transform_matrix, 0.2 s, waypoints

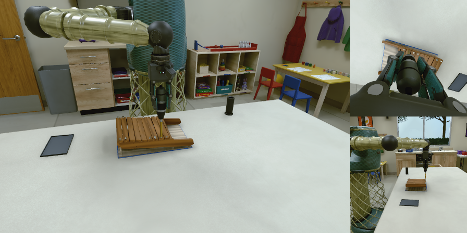R 741 13 215, 0 0 -100, 18 -98 0, 35. Base. Camera 1463 4 517, -89 8 -45, 8 100 2
matrix: 0.984 0.179 0.002 0.741 0.179 -0.984 0.000 0.013 0.002 0.000 -1.000 0.215; gripper: 0.035
base: 0.000 0.000 0.000

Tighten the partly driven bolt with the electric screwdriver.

matrix: 0.984 0.179 0.003 0.741 0.179 -0.984 0.001 0.014 0.003 0.000 -1.000 0.215; gripper: 0.025
